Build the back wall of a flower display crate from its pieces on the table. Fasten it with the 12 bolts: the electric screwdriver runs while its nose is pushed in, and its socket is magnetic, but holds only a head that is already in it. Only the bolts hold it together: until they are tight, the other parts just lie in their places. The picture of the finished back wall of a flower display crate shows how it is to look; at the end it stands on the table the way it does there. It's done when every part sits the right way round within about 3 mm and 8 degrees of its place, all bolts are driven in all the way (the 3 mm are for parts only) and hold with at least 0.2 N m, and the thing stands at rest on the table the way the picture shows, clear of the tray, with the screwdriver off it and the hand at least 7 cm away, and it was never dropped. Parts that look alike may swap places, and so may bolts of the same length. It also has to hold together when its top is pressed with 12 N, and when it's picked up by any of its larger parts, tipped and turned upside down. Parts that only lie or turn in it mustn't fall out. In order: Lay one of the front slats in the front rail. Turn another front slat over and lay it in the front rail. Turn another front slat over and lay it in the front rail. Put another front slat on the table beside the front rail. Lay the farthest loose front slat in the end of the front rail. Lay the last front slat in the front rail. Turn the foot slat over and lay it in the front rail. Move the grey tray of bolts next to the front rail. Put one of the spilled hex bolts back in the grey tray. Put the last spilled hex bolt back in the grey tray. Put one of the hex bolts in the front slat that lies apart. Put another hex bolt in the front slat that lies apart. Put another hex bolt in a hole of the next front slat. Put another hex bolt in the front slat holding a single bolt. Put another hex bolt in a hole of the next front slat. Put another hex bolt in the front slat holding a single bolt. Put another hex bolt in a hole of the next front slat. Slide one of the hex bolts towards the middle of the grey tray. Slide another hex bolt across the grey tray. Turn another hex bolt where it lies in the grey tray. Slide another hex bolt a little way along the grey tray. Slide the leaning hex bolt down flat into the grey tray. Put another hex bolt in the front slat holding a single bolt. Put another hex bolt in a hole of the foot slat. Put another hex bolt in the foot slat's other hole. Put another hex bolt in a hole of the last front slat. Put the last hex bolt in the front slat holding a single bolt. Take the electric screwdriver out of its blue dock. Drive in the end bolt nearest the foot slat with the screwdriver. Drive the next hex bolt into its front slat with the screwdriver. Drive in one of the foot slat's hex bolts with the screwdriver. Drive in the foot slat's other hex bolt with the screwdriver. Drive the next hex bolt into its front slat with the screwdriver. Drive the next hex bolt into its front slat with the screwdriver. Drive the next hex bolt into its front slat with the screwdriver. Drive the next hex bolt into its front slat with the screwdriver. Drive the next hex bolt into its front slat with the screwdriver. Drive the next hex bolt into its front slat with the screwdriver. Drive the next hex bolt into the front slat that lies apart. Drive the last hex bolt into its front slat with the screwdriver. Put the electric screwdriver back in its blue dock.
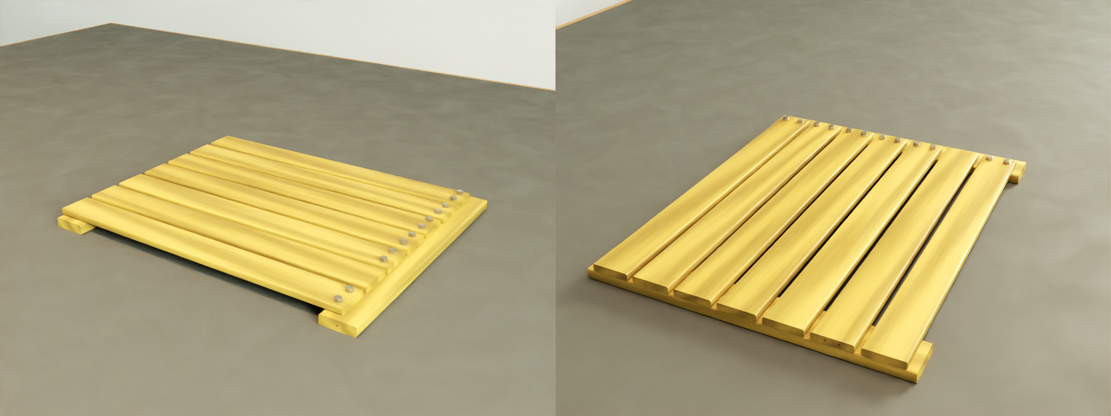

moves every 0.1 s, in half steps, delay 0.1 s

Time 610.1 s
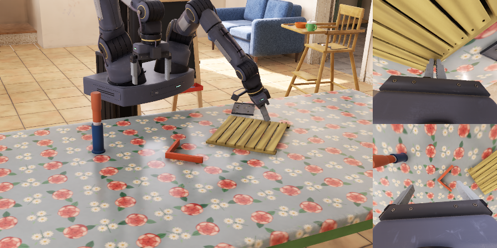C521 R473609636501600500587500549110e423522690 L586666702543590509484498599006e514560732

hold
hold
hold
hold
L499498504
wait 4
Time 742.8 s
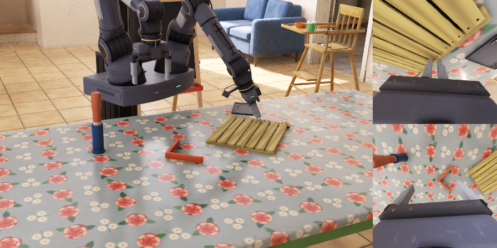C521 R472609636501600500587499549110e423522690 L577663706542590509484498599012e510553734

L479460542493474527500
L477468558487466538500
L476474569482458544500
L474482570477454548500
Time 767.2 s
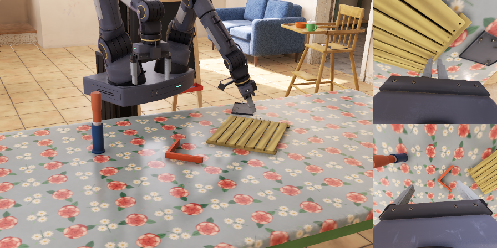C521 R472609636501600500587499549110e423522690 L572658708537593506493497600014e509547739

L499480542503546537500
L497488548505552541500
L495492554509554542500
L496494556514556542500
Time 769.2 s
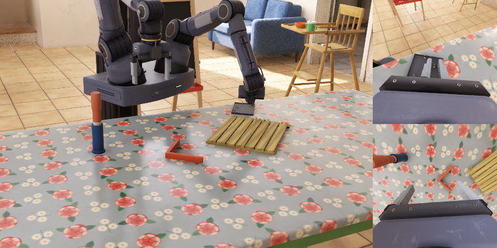C521 R473609636501600500587500549110e423522690 L575664759509558581599500490016e547563748

L500510503
hold
hold
hold
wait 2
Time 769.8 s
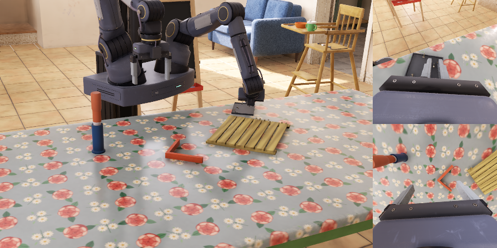C521 R473609636501600500587500549110e423522690 L576666760509557581599499489016e547566746

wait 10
L499500502500504500496
L497504500500510500500
L497506500500514500500
L498508499500514500506
L498508499500510500500
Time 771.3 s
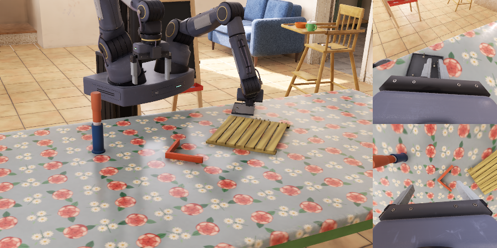C521 R473609636501600500587500549110e423522690 L575666760514557581599500483016e546565745

L500508500500506500500
L500508503
L500508503
L500506503
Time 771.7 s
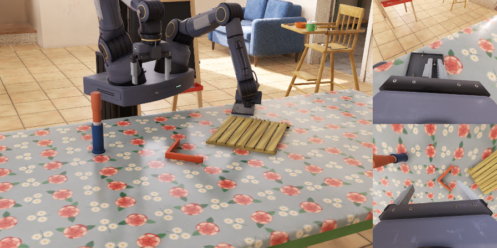C521 R473609636501600500587500549110e423522690 L575668759518557580598500478012e545566744

L499504502
L499500502
hold
hold
hold
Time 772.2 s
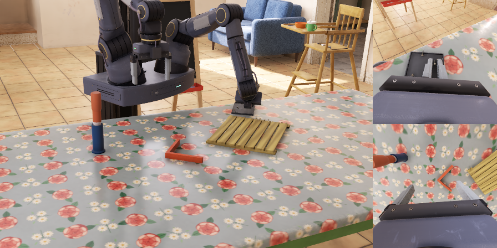C521 R473609636501600500587500549110e423522690 L575669759518557580598500479012e545567744

hold
hold
hold
hold
L500500503499500502488
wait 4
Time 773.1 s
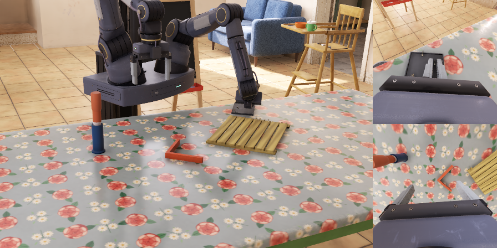C521 R473609636501600500587500549110e423522690 L576669759517557580598500479006e546567744

hold
L499496502
L499490502
L499484502
L499482502
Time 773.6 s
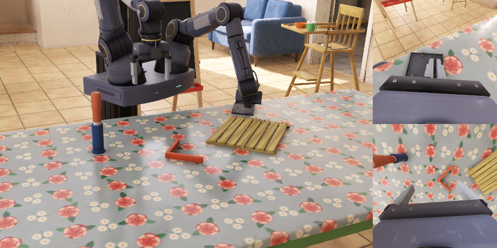C521 R473609636501600500587500549110e423522690 L575668759517557580598500479006e545566745

L499486502
L500492503
hold
hold
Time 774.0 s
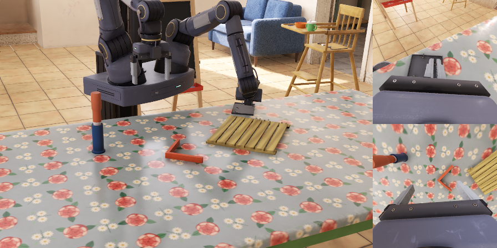C521 R473609636501600500587500549110e423522690 L575665759517557580598500479006e545564745

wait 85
L499498502
L497494500498498499500
L497488498496496499500
L496484492492488501500
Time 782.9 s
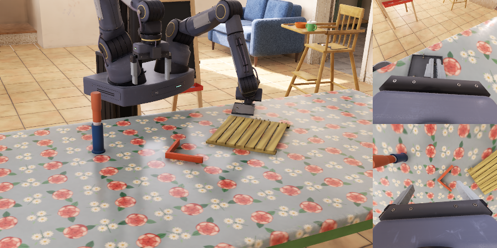C521 R473609636501600500587500549110e423522690 L575665759517558580598500479006e545563746

L495480484486480502500
L490478473476468502500
L486476462467458501500
L483480455464452498500
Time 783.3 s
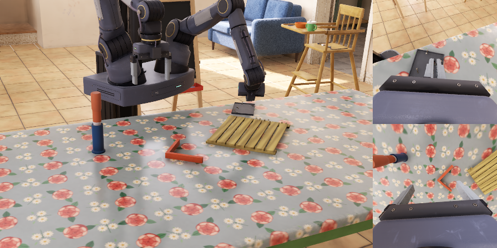C521 R473609636501600500587500549110e423522690 L574661754503568573600499497006e547559750

L482484450462446494500
L486486445461444489500
L489488445462444484500
L490490446461446482500
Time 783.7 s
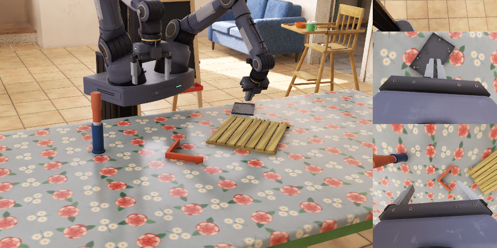C521 R473609636501600500587500549110e423522690 L571658743484586549593498535006e550552759

L492492447464446478500
L492494447466444475500
L492496447471444472500
L495496449475446469500
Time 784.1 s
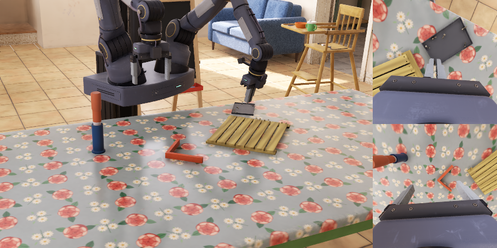C521 R473609636501600500587500549110e423522690 L569657732485597519572497570006e548544766

L499496450478446466500
L501500451480446463500
L501502451484446461500
L501506454488444462500
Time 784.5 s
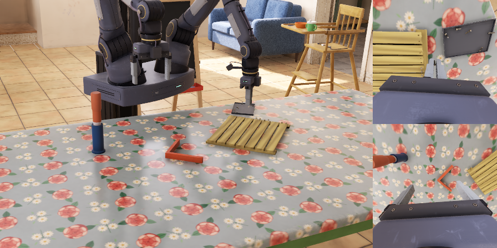C521 R473609636501600500587500549110e423522690 L569657721507600502538495593006e538538762

L502508460491444461500
L505510466497450463500
L504512471500456466500
L504514478500466473500
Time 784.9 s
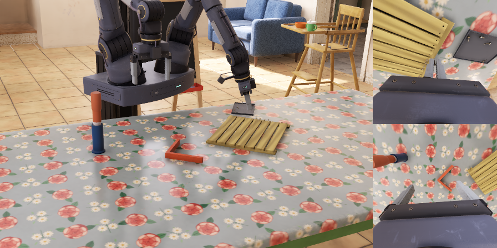C521 R472609636501600500587500549110e423522690 L570659712532595506499494600006e518541746

L501518486500476480500
L500518493501484488500
L500516500
L500512503
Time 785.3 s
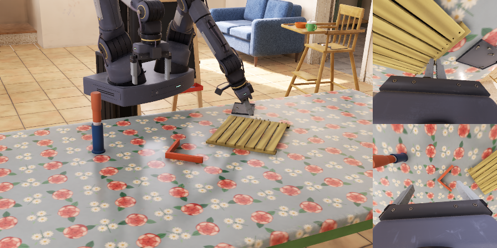C521 R472609636501600500587500549110e423522690 L570662709542590512482495598006e505550735

L499508504
hold
hold
L499500502
hold
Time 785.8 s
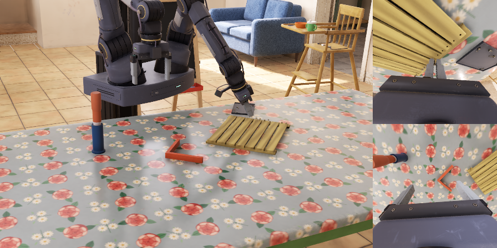C521 R472609636501600500587499549110e423522690 L570664709542590512482495598006e505552734

hold
L500498503
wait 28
L499502502
L500504500
L500506500
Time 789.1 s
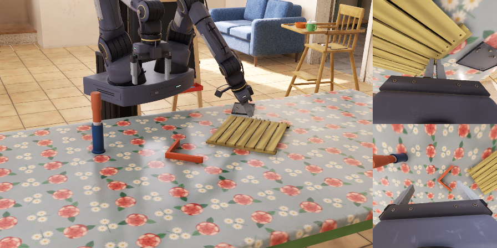C521 R472609636501600500587500549110e423522690 L570664709542590512483495598006e505552734

hold
L500502503
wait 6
L499498502
hold
L497498500
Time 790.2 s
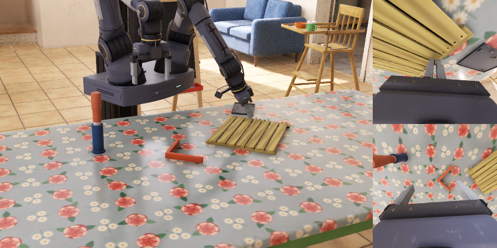C521 R472609636501600500587500549110e423522690 L570665709542590512483495598006e505553734

hold
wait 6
L502498504
hold
hold
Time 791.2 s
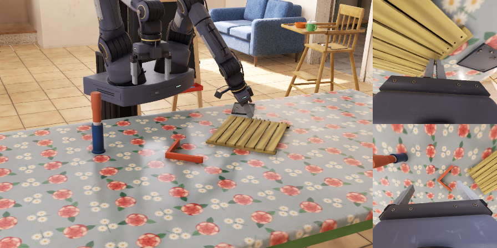C521 R472609636501600500587499549110e423522690 L570665709542590512483495598006e505553734

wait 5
L500502503
L499506502
L499506502
L499506502
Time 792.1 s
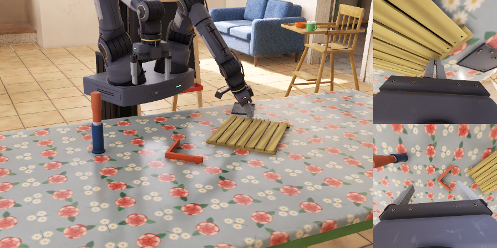C521 R472609636501600500587500549110e423522690 L570666709542590512483495598006e505553733

L499506502
L499506502
L500506503
L500508503
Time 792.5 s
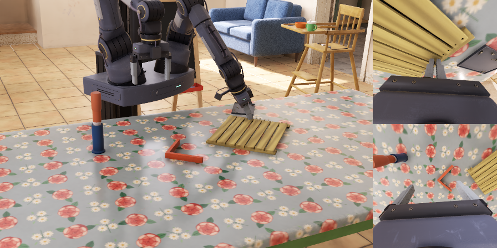C521 R472609636501600500587499549110e423522690 L570667709542590512483495598006e505554733

L500500503
hold
hold
hold
